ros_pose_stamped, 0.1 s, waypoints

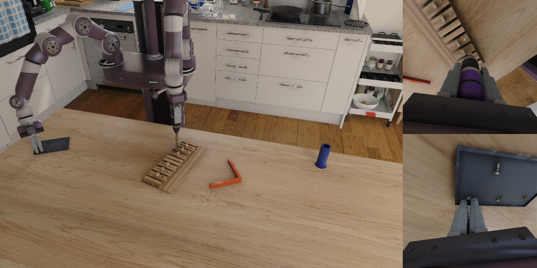R 514 -356 20, 27 30 -91, -74 68 0, 7. L 365 246 184, 0 0 -100, -83 -56 0, 36. Base. Camera 1396 602 876, -79 -19 -58, -23 97 0
right_pose: {position: {x: 0.5142, y: -0.3564, z: 0.0205}, orientation: {x: -0.392, y: 0.896, z: 0.085, w: 0.189}}
right_gripper: {position: 0.0074}
left_pose: {position: {x: 0.3645, y: 0.2463, z: 0.1844}, orientation: {x: -0.882, y: 0.471, z: -0.002, w: 0.001}}
left_gripper: {position: 0.0355}
base: {forward: 0.0000, left: 0.0000, turn_left: 0.000}

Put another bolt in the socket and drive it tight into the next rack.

right_pose: {position: {x: 0.5142, y: -0.3564, z: 0.0205}, orientation: {x: -0.392, y: 0.897, z: 0.084, w: 0.188}}
right_gripper: {position: 0.0004}
left_pose: {position: {x: 0.3643, y: 0.2465, z: 0.1828}, orientation: {x: -0.882, y: 0.471, z: -0.005, w: -0.001}}
left_gripper: {position: 0.0256}
base: {forward: 0.0001, left: -0.0005, turn_left: 0.000}
